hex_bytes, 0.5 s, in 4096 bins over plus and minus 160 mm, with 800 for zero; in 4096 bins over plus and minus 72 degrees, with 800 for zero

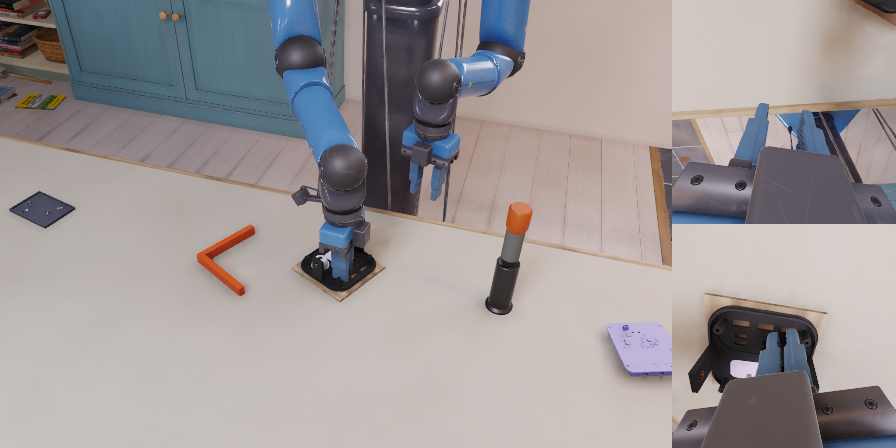R 13 777 839, 0 100 0, -39 0 -92, 8. L 173 697 983, 0 100 0, -84 0 55, 33. Base. Camera 807, 0 62 78, 100 0 0

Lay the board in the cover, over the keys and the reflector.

804805582800800800E82800800800800800800A6E800800800
